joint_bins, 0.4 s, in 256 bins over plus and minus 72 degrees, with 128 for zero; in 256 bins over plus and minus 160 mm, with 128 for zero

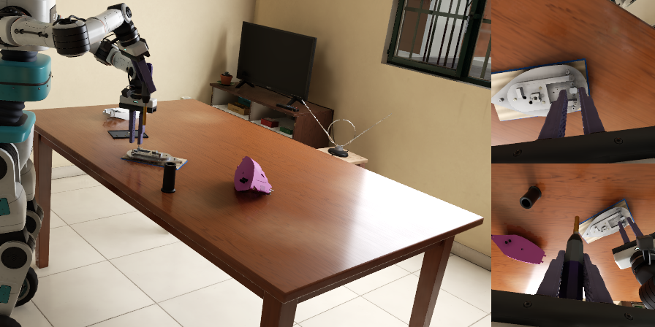R joints 96 56 -83 125 -100 79 -131, 467 -170 309, 42 18 -89, -37 93 1, 29. L joints 63 13 -81 85 -117 90 -45, 444 16 65, 0 0 -100, -90 43 0, 21. Torso joints 407. Base. Camera 335 -2084 726, 24 92 -32, 97 -21 12

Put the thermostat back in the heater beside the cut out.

128 128 128 128 128 128 128 38 130 127 126 125 130 127 112 51 128 128 128 128
